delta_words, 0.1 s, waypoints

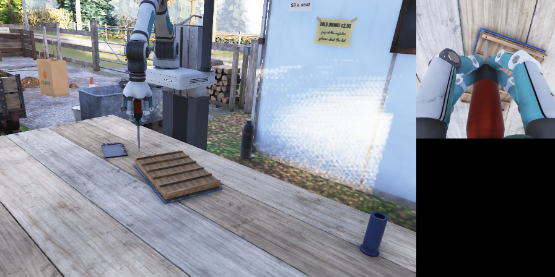R -249 340 1099, -1 100 0, 100 1 -8, 21, tips 0 -19 145, 18 -6 146, 11 15 145, -11 14 145, -17 -6 146. Base. Camera 1293, 2 34 94, 100 -5 0

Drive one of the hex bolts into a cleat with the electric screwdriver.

R down 6 tipaway 0 close 14t499524484i468509475m483478483r519474476l530508478 B500500500
